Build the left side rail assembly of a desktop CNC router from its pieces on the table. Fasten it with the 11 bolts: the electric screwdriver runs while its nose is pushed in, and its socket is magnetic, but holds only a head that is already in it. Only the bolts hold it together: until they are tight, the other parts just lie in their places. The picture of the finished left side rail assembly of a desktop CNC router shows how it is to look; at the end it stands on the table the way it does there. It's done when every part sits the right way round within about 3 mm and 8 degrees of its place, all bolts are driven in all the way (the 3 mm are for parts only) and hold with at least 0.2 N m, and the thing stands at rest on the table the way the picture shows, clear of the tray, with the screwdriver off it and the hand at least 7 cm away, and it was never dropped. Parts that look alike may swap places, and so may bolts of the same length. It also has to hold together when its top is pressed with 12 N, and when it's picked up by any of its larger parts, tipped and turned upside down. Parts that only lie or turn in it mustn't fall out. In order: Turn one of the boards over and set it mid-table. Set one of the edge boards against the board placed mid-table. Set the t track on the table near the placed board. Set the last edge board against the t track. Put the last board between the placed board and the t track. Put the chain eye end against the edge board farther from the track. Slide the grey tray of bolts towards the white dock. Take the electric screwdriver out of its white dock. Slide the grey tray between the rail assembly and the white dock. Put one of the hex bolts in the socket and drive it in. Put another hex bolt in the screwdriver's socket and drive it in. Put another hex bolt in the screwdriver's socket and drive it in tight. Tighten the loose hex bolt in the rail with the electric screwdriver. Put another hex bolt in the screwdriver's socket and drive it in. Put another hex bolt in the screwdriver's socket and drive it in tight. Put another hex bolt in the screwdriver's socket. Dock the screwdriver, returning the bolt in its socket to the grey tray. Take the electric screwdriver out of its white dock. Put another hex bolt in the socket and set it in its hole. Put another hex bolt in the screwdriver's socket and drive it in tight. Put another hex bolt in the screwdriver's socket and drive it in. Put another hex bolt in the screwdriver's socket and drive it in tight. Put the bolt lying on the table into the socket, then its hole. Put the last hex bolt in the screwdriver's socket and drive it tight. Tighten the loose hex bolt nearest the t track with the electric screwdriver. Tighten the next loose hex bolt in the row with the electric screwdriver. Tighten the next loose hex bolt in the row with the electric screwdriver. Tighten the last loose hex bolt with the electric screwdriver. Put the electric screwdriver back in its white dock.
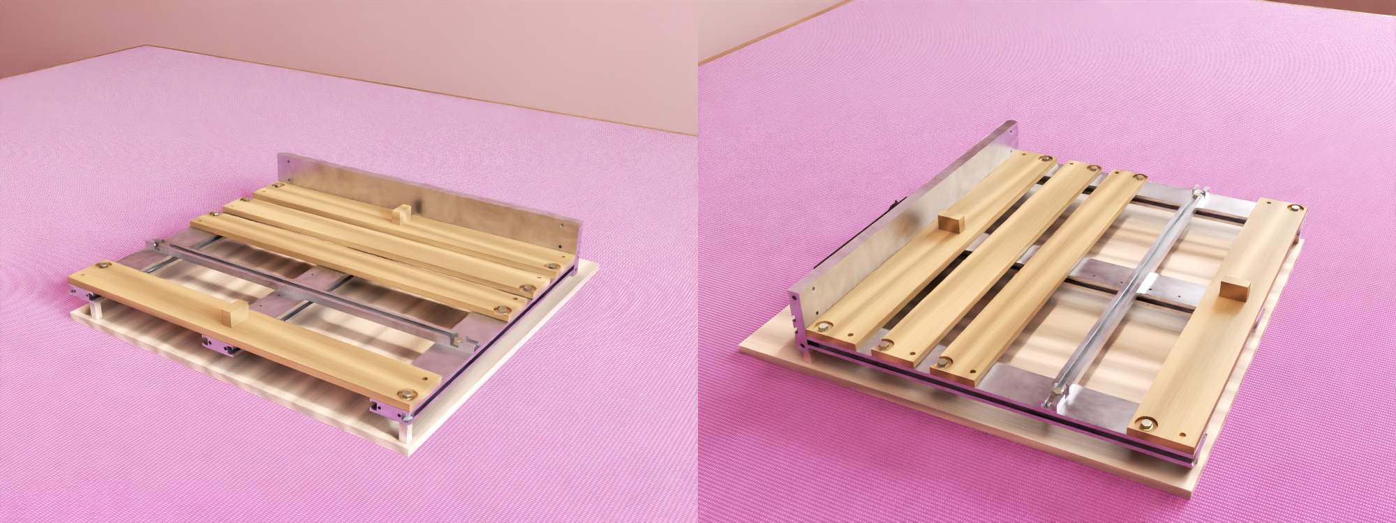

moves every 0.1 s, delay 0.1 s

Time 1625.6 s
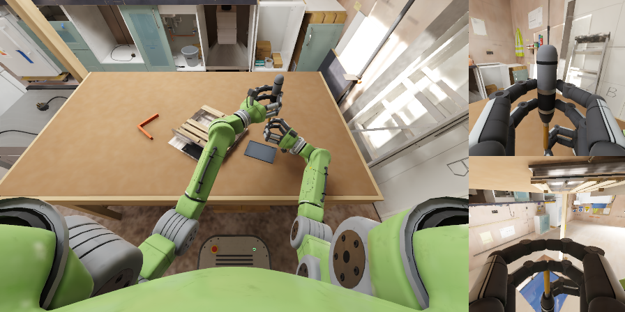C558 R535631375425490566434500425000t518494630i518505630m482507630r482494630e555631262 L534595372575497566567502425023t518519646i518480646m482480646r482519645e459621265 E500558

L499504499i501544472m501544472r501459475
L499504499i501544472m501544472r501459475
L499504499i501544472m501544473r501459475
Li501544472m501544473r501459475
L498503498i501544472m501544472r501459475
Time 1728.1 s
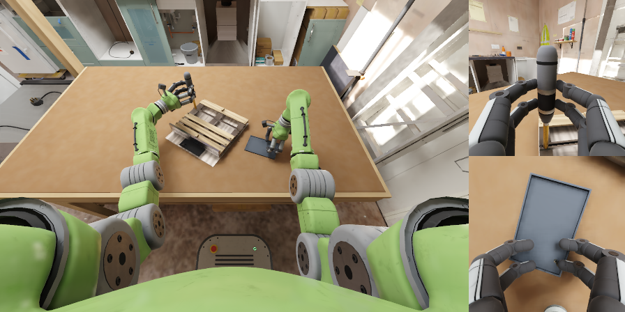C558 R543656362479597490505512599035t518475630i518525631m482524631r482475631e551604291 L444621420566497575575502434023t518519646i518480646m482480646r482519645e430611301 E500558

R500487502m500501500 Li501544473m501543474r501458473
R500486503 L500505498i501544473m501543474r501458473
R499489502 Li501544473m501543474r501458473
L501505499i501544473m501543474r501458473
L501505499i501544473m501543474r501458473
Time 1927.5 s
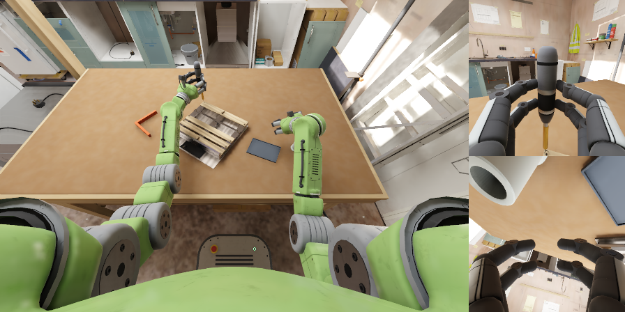C558 R558635383502565576408531476030t518477631i518523631m482523631r482477631e550617262 L454618436536496593593503464023t518519646i518480646m482480646r482519645e443617302 E500558

hold
hold
hold
hold
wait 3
Lm501543474
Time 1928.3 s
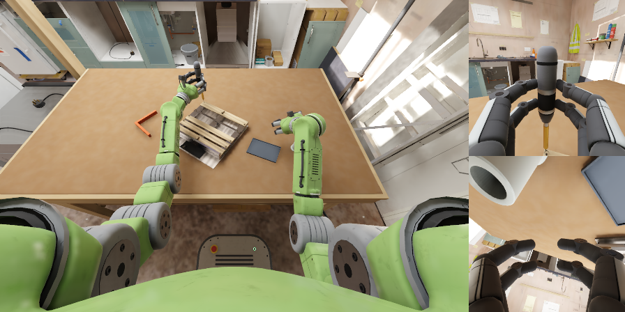C558 R558635383502565576408531476030t518477631i518523631m482523631r482477631e550617262 L454618436536496593593503464023t519519646i518480646m482480646r482519645e443617302 E500558

Li501544473m501543474
Li501544473m501543474
Li501544473m501543474
Li501544473m501543474
Lt499469484i501544473m501543474
Li501544473m501543474r501458475
Li501544473m501543474r501458475
Li501544473m501543474r501458475
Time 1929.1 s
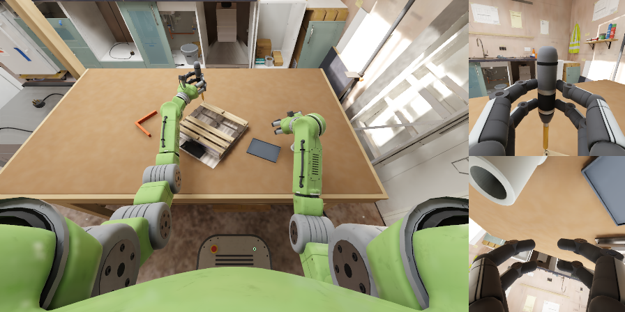C558 R558635383502565576408531476030t518477631i518523631m482523631r482477631e550617262 L454618436536496593593503464023t518519646i518480646m482480646r482519645e443617302 E500558

Li501544473m501543474r501458475
Li501544473m501543474r501458475
Li501544473m501543474r501458475
Li501544473m501543474
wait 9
Lt501469484
hold
hold
hold
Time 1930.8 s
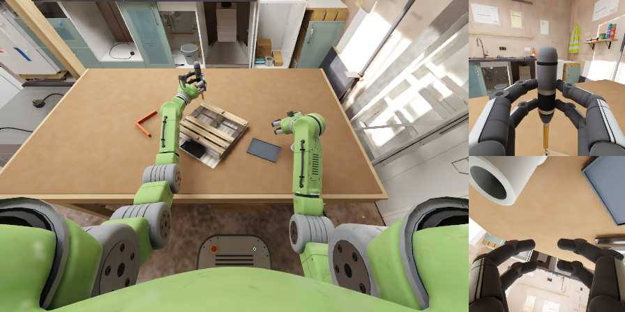C558 R558635383502565576408531476030t518477631i518523631m482523631r482477631e550617262 L454618436536496593593503464023t519519646i518480646m482480646r482519645e443617302 E500558

hold
hold
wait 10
Lt499469484
Lm501543474
Li501544473m501543474
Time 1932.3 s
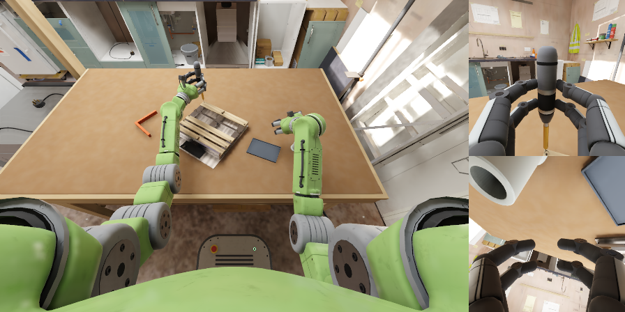C558 R558635383502565576408531476030t518477631i518523631m482523631r482477631e550617262 L454618436536496593593503464023t518519646i518480646m482480646r482519645e443617302 E500558

Li501544473r501458475
hold
hold
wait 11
Lt501469484
hold
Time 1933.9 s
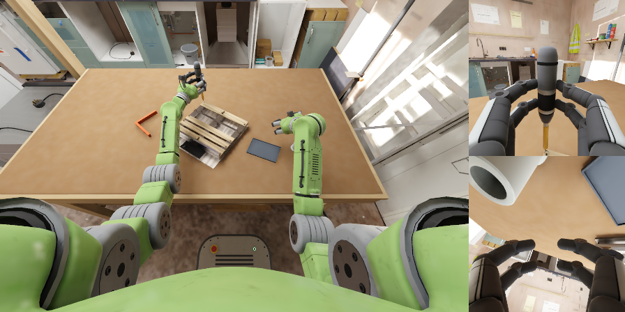C558 R558635383502565576408531476030t518477631i518523631m482523631r482477631e550617262 L454618436536496593593503464023t518519646i518480646m482480646r482519645e443617302 E500558

hold
Lt500469484
hold
hold
hold
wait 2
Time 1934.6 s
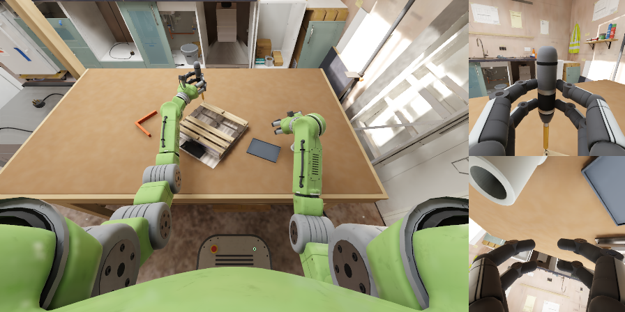C558 R558635383502565576408531476030t518477631i518523631m482523631r482477631e550617262 L454618436536496593593503464023t519519646i518480646m482480646r482519645e443617302 E500558

hold
hold
hold
hold
hold
hold
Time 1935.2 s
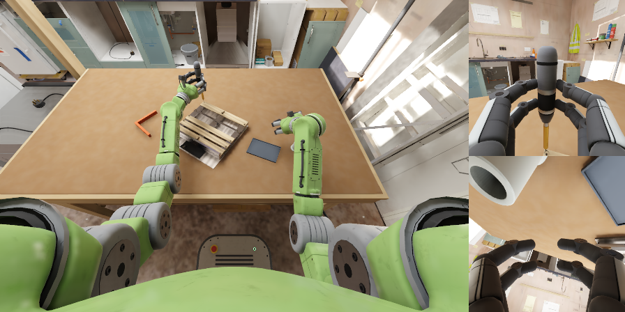C558 R558635383502565576408531476030t518477631i518523631m482523631r482477631e550617262 L454618436536496593593503464023t519519646i518480646m482480646r482519645e443617302 E500558

hold
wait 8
L501499498
L502501497
L502502497
L501503498
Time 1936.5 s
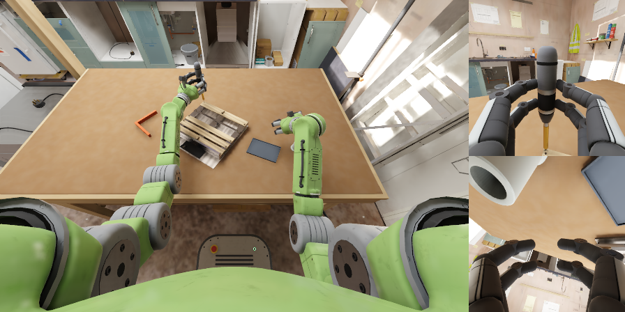C558 R558635383502565576408531476030t518477631i518523631m482523631r482477631e550617262 L455619436536496593593503464023t519519646i518480646m482480646r482519645e443617301 E500558

L501503498m501543474
L500502499i501544473m501543474
L500500499i501544473m501543474
L499501499i501544473m501543474
L500502498i501544473m501543474
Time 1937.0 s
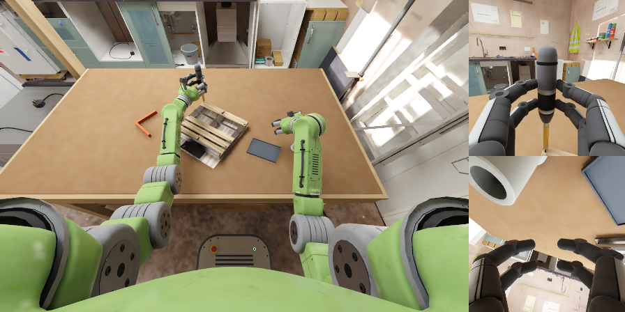C558 R558635383502565576408531476030t518477631i518523631m482523631r482477631e550617262 L455621436536496593593503464023t519519646i518480646m482480646r482519645e443618301 E500558

L500501498i501544473m501543474r501458475
Li501544473m501543474r501458475
Li501544473m501543474r501458475
Li501544473m501543474r501458475
Li501544473m501543474r501458475
Li501544473m501543474r501458475
Li501544473m501543474r501458475
Li501544473m501543474r501458475
Li501544473m501543474r501458475
Li501544473m501543474r501458475
Li501544473m501543474r501458475
Li501544473m501543474r501458475
Li501544473m501543474r501458475
Li501544473m501543474r501458475
Li501544473m501543474r501458475
Li501544473m501543474r501458475
Li501544473m501543474r501458475
Li501544473m501543474r501458475
Li501544473m501543474r501458475
Li501544473m501543474r501458475
Li501544473m501543474r501458475
Li501544473m501543474r501458475
Li501544473m501543474r501458475
Li501544473m501543474r501458475
Li501544473m501543474r501458475
Li501544473m501543474r501458475
Li501544473m501543474r501458475
Li501544473m501543474r501458475
Li501544473m501543474r501458475
Li501544473m501543474r501458475
Li501544473m501543474r501458475
Li501544473m501543474r501458475
Li501544473m501543474r501458475
Lt499469484i501544473m501543474r501458475
Li501544473m501543474r501458475
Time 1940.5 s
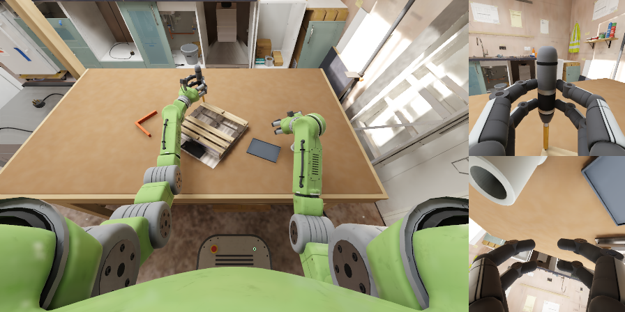C558 R558635383502565576408531476030t518477631i518523631m482523631r482477631e550617262 L455622436536496593593503464023t519519646i518480646m482480646r482519645e443618301 E500558

Li501544473m501543474r501458475
Li501544473m501544474r501458475
Li501544473m501544474r501458475
Li501544473m501544474r501458475
Li501544473m501544474r501458475
Li501544473m501544474r501458475
Li501544473m501544474r501458475
Li501544473m501544474r501458475
Li501544473m501544474r501458475
Li501544473m501544474r501458475
Li501544473m501544474r501458475
Li501544473m501544474r501458475
L500499499i501544473r501458475
L500500498i501544473r501458475
L500499498i501544473r501458475
Li501544473r501458475
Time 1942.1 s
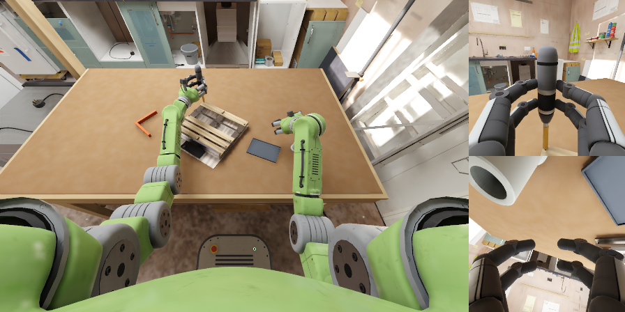C558 R558635383502565576408531476030t518477631i518523631m482523631r482477631e550617262 L455622436536496593593503464023t518519646i518480646m482480646r482519645e443618301 E500558

Li501544473m501544473r501458475
Li501544473m501544473
Lt501469484i501544473
Li501544473
hold
Lt500469484
hold
Li501544473
Li501544473r501458475
Li501544473r501458475
Li501544473r501458475
Li501544473r501458475
Li501544473r501458475
Li501544473r501458475
Li501544473r501458475
Li501544473r501458475
Li501544473r501458475
Li501544473r501458475
Li501544473r501458475
Li501544473r501458475
Li501544473r501458475
Li501544473r501458475
Li501544473r501458475
Li501544473r501458475
Li501544473r501458475
Li501544473r501458475
Li501544473r501458475
L500500499i501544473r501458475
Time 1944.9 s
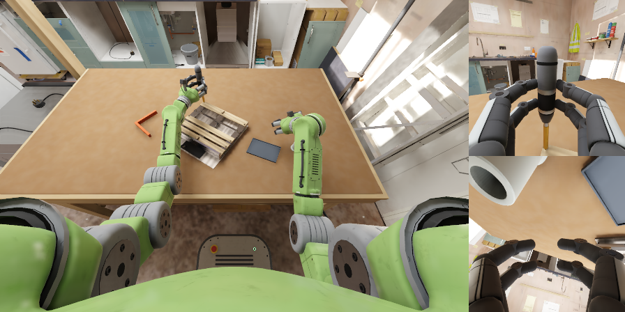C558 R558635383502565576408531476030t518477631i518523631m482523631r482477631e550617262 L455622436536496593593503464023t518519646i518480646m482480646r482519645e443618301 E500558

L500502499i501544473r501458475
L500504498i501544473r501458475
L500505498i501544473m501543474r501458475
L500506498i501544473m501544474r501458475
L500506499i501544473r501458475
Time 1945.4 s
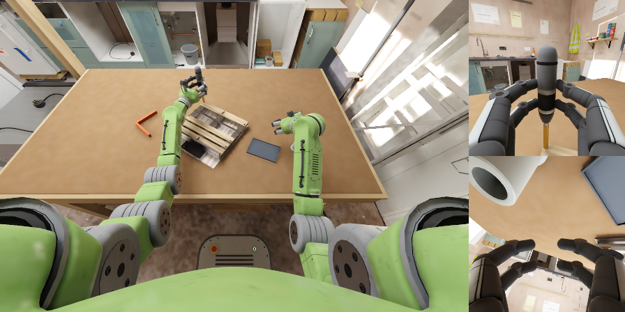C557 R558635383502565576408531477030t518477631i518523631m482523631r482477631e550617262 L454623436536496593593503464023t519519646i518480646m482480646r482519645e443618302 E500558

Li501544473m501544473r501458475
Li501544473r501458475
Li501544473m501543474r501458475
Li501544473m501543474r501458475
Li501544473m501543474r501458475
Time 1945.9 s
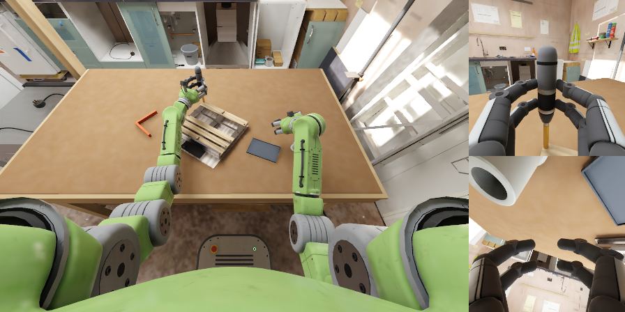C557 R558635383502565576408531476030t518477631i518523631m482523631r482477631e550617262 L454624436536496593593503464023t519519646i518480646m482480646r482520645e443618302 E500558

L500505498i501544473m501544474r501458475
L500506498i501544473m501543474r501458475
Li501544473m501544474r501458475
Li501544473m501544474r501458475
Li501544473m501544474r501458475
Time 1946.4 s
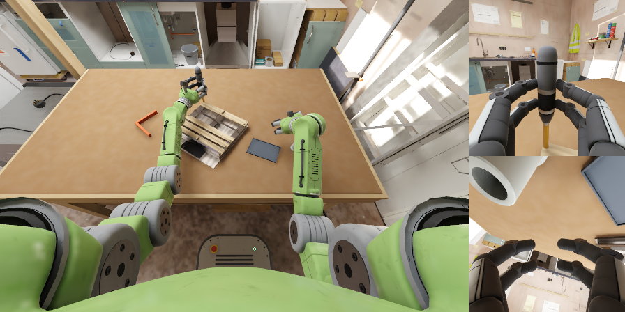C557 R558635383502565576408531476030t518477631i518523631m482523631r482477631e550617263 L454624436536496593593503464023t519519646i518480646m482480646r482520645e443618302 E500558

L500506499i501544473m501544473r501458475
Li501544473m501544473r501458475
Li501544473m501543474r501458475
L500506498i501544473m501543474r501458475
Li501544473m501543474r501458475
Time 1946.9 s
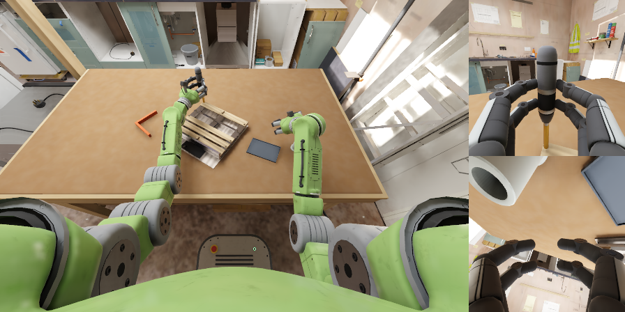C557 R558635383502565576408531476030t518477631i518523631m482523631r482477631e550617263 L454624436536496593593503464023t519519646i518480646m482480646r482520645e443618302 E500558

Li501544473m501543474r501458475
L500506498i501544473m501543474r501458475
Li501544473m501543474r501458475
Li501544473m501543474r501458475
L500506499i501544473m501544474r501458475
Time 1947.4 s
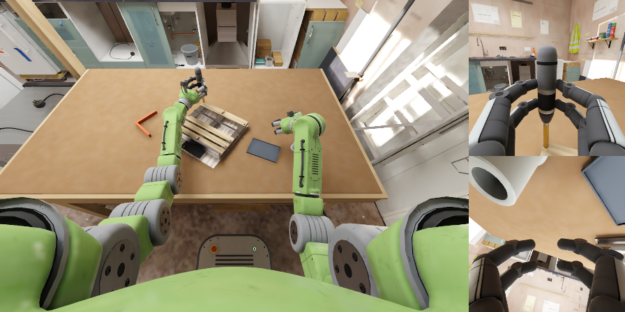C557 R558635383502565576408531476030t518477631i518523631m482523631r482477631e550617263 L454624436536496593593503464023t519519646i518480646m482480646r482520645e443619302 E500558

Li501544473m501544474r501458475
L501506498i501544473m501543474r501458475
Li501544473m501543474r501458475
L500507498t499469484i501544473m501544473r501458475
Li501544473m501544473r501458475
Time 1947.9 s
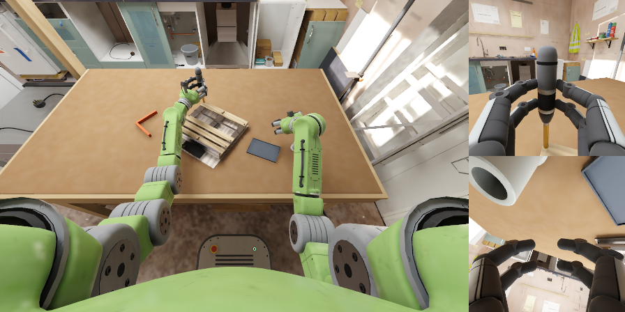C557 R558635383502565576408531476030t518477631i518523631m482523631r482477631e550617263 L454625436536496593593503465023t519519646i518480646m482480646r482519645e443619302 E500558

Li501544473m501544473r501458475
Li501544473m501543474r501458475
Li501544473m501543473r501458475
Li501544473m501544473r501458475
L500507498i501544473m501544473r501458475
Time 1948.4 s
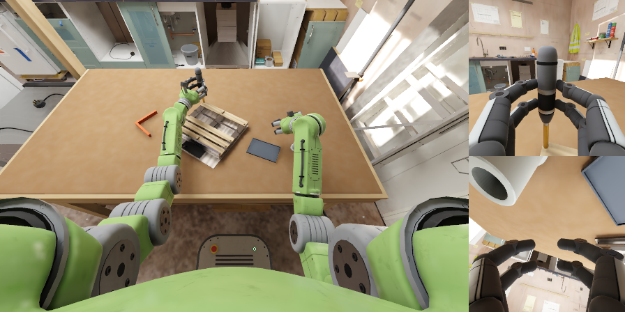C557 R558635383502565576408531476030t518477631i518523631m482523631r482477631e550617263 L454625436536495593593503464023t518519646i518480646m482480646r482520645e443619302 E500558

Li501543474m501543474r501458474
Lt500466481i501539478m501539478r501454470
Li501538479m501538479r501454470
L501507498i501539477m501539478r501455470
Lt500468482i501541475m501541476r501456471
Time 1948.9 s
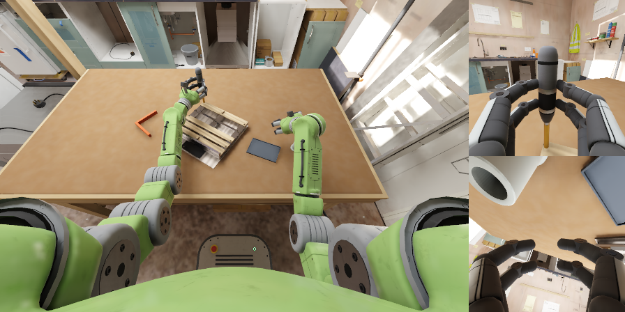C557 R558635383502565576408531476030t518477631i518523631m482523631r482477631e550617263 L454625436535495593594503465023t518520646i518481645m482481645r482521646e443619302 E500558

Lt500469483i501543474m501542475r501457472
Li501543474m501542475r501457472
Li501543474m501542475r501457472
Li501543474m501542475r501457472
Li501543474m501542475r501457472
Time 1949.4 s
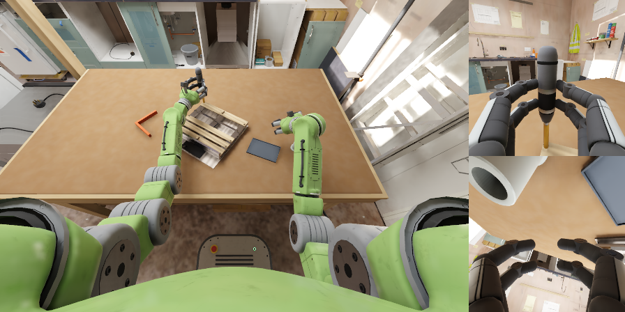C557 R558635383502565576408531476030t518477631i518523631m482523631r482477631e550617263 L454625436535495593593503465023t518519646i518481646m482481645r482520646e443619302 E500558

Li501543474m501542475r501457472
Li501543474m501542475r501457472
Li501543474m501542475r501456472
Li501543474m501542475r501456472
Li501543474m501542475r501456472
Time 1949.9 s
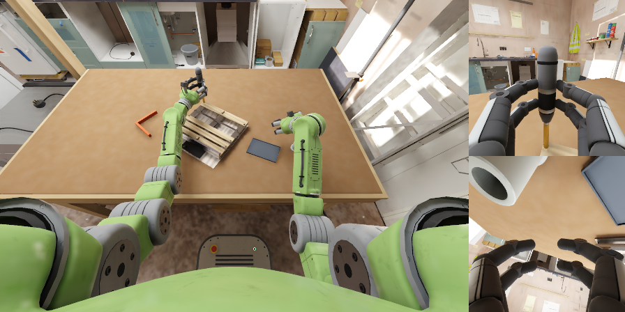C557 R558635383502565576408531476030t518477631i518523631m482523631r482477631e550617263 L454625436536495593593503465023t518519646i518481646m482481645r482520646e443619302 E500558

Li501543474m501542475r501456472
Li501543474m501542475r501456472
Li501543475m501542476r501456472
Li501543475m501542476r501456472
Li501543474
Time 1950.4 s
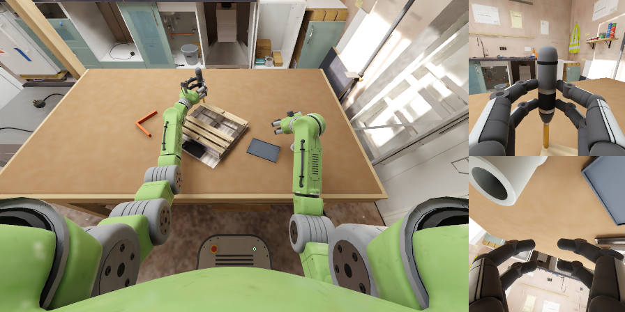C557 R558635383502565576408531476030t518477631i518523631m482523631r482477631e550617263 L454625436536495593593503465023t518519646i518481646m482481645r482520646e443619302 E500558

Li501543474m501542475r501456472
Li501543474m501542475r501456472
Li501543474m501542475
Li501543474
Li501543474
Li501543474
Li501543474
Li501543474
hold
hold
hold
hold
Lr500456471
hold
Lm500542476
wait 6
Lt501474487i500537480m500536482r500462477
L500505498t501479491i500530486m500529487r500468483
L500502498t500482493i500526489m500525490r500472486
L499501498t500485494i500523491m500521492r500476488
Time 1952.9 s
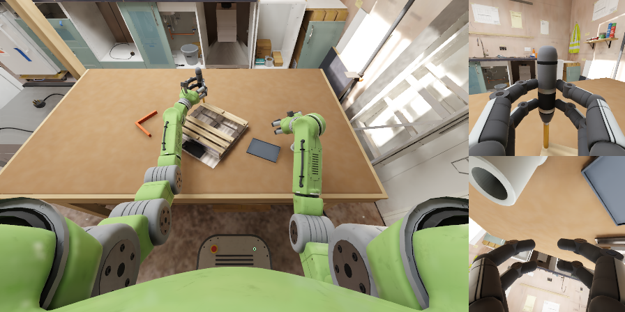C557 R558635383502565576408531476030t518477631i518523631m482523631r482477631e550617263 L454625436536495593593503465023t519519646i518480646m482480646r482520646e443619302 E500558

L499501499t500486495i500521492m500519493r500478490
L500501499t500487496i500519493m500517494r500479491
Lt500488496i500518494m500516495r500480492
L500502498t500489496i500517494m500515495r500481492
Li500516494r500482492
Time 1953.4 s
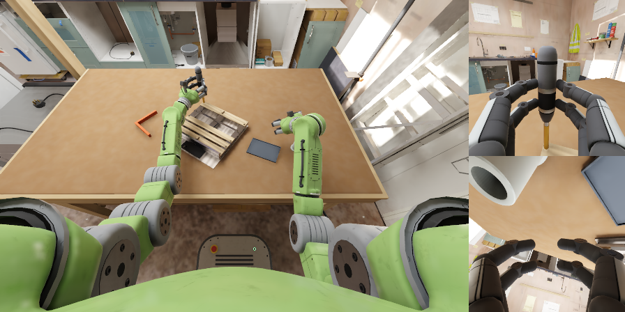C558 R558635383502565576408531476030t518477631i518523631m482523631r482477631e550617262 L454624436536496593593503464024t518520646i518480647m482480646r482521646e443618302 E500558

Lm500514496r500483493
Lt500490497i500515495
Lm500513496
hold
Lr500484494
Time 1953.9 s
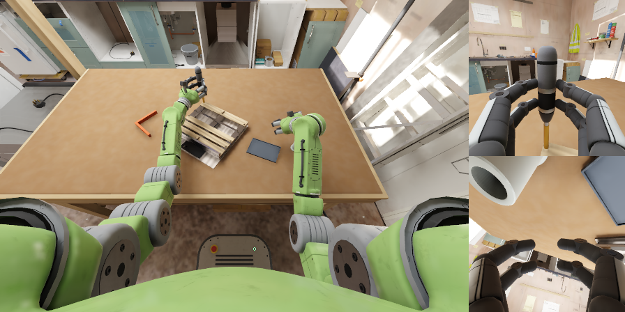C558 R558635383502565576408531476030t518477631i518523631m482523631r482477631e550617262 L454624436536496593593503464025t518520646i518479647m482480647r482521646e443619302 E500558

hold
hold
hold
Lt500492497i500513496m500511497r500486495
Lt500494498i501510497m500508498r500490497
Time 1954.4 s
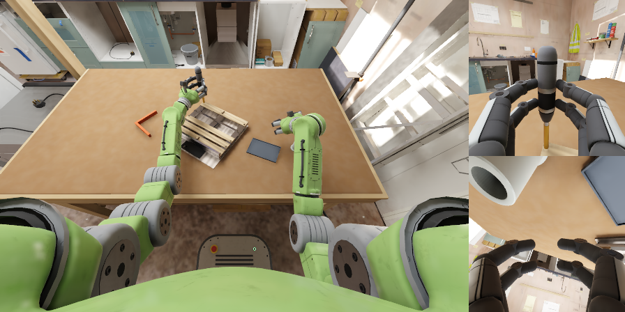C558 R558635383502565576408531476030t518477631i518523631m482523631r482477631e550617262 L454624436536496593593503464025t518520646i518479647m482480647r482521646e443619302 E500558

Lt500496499i501507498m500506499r500493498
Lt500497499i501506498m500505499r500495498
Li501504499m500504499r500496499
Lt500498499i501504499m500503499r500497499
Li501503499
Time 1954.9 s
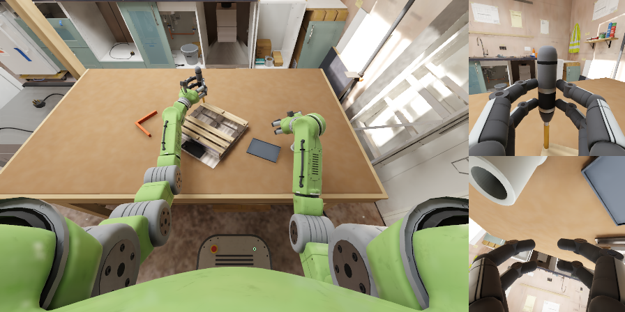C558 R558635383502565576408531476030t518477631i518523631m482523631r482477631e550617262 L454624436536496593593503464026t518521647i518479647m482479647r482522646e443619302 E500558

Lm500502499r500497499
Lr500498499
Lt500498500
Lt500499500i500502499r500498500
Lm500502500
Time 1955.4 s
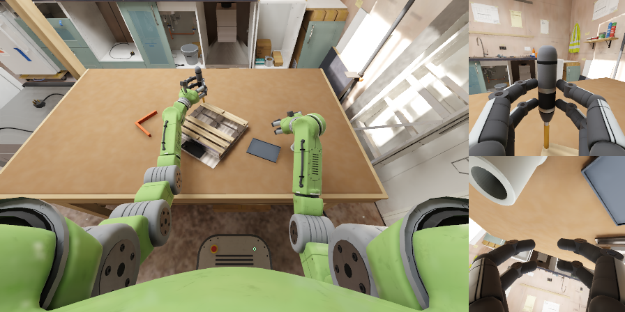C558 R558635383502565576408531476030t518477631i518523631m482523631r482477631e550617262 L454624436536496593593503464027t518521646i518478647m482479647r482523646e443619302 E500558

Lr500498500
Lm500501500r500499500
Lt500499500i500501500
Lt500501500i500499500m500500499r500501500
Lt500502500m500499500r500502500
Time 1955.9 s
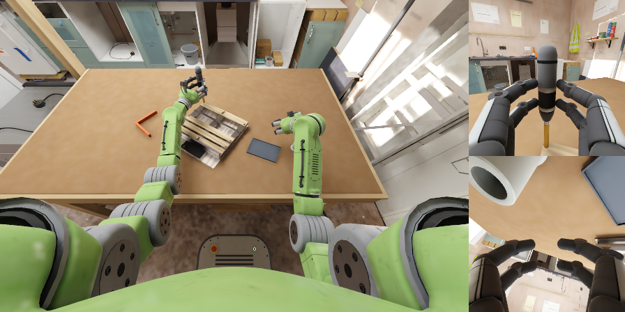C558 R558635383502565576408531476030t518477631i518523631m482523631r482477631e550617262 L454624436536496593593503464028t518522647i518478647m482479647r482523647e443619302 E500558

Lt500502500i500498500m500498500r500503500
L500499499t500503500i500497500m500497500r500503500
Lt500505500i500495500m500494500r500504500
Lt500504500r500502500
Li500497500
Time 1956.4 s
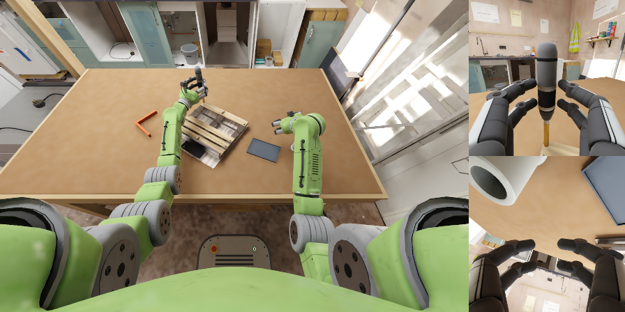C558 R558635383502565576408531476030t518477631i518523631m482523631r482477631e550617262 L454625436536496593593503464035t518526647i518475647m482475647r482527647e443619301 E500558

hold
hold
hold
hold
hold
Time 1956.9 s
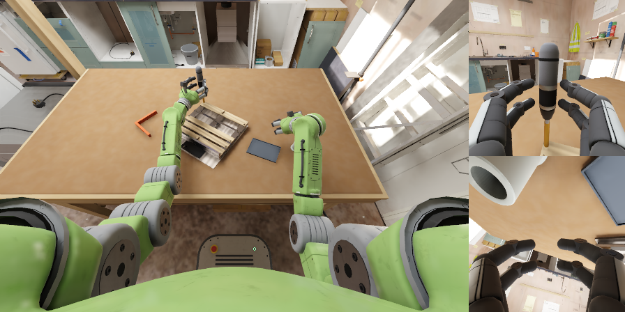C558 R558635383502565576408531476030t518477631i518523631m482523631r482477631e550617262 L454625436536496593593503464040t518528647i518472647m482472647r482528647e443619302 E500558

hold
hold
hold
hold
hold
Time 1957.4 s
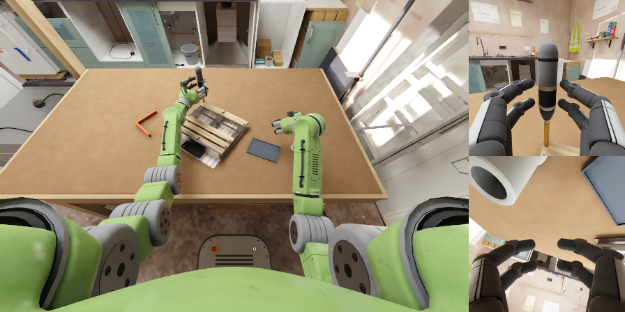C558 R558635383502565576408531476030t518477631i518523631m482523631r482477631e550617262 L454625436536496593593503464040t518528647i518472647m482472647r482528647e443619302 E500558

hold
hold
hold
hold
hold
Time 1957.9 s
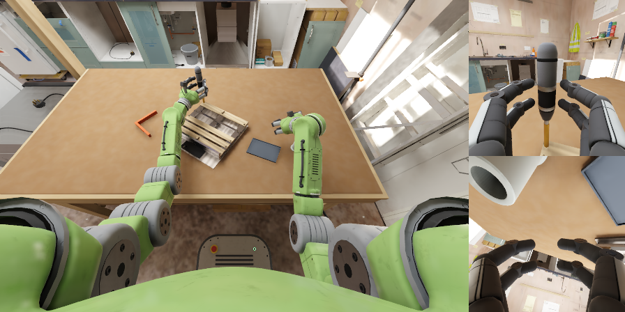C558 R558635383502565576408531476030t518477631i518523631m482523631r482477631e550617262 L454625436536496593593503464040t518528647i518472647m482472647r482528647e443619302 E500558

hold
hold
hold
hold
hold
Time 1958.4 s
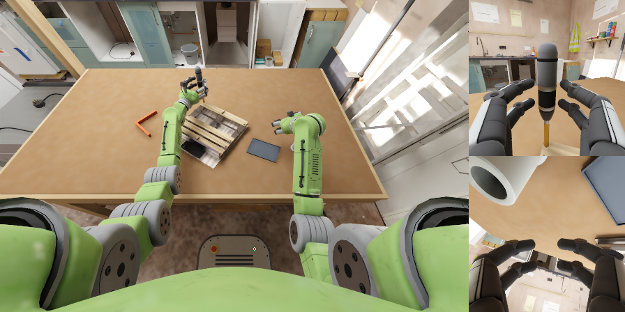C558 R558635383502565576408531476030t518477631i518523631m482523631r482477631e550617262 L454625436536496593593503464040t518528647i518472647m482472647r482528647e443619302 E500558

hold
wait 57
L500499499499500500500
L500498499498500499500
L500498499498500499500t500499500i500501500m500501500
L500498499498500500500
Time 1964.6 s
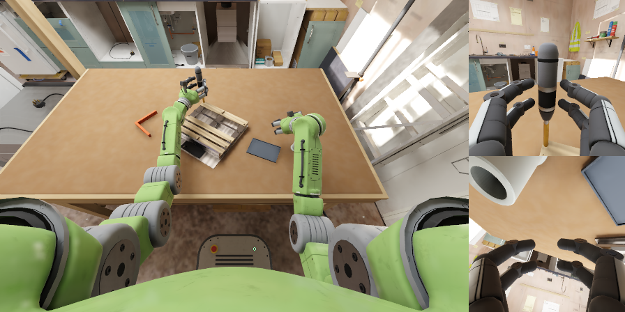C558 R558635383502565576408531476030t518477631i518523631m482523631r482477631e550617262 L454625436536498593593501464040t518528647i518472647m482472647r482528647e443618302 E500558

hold
hold
hold
Lt500494500i500505500m500505500r500495500
hold
Lt500494500i500505500m500505500r500495500
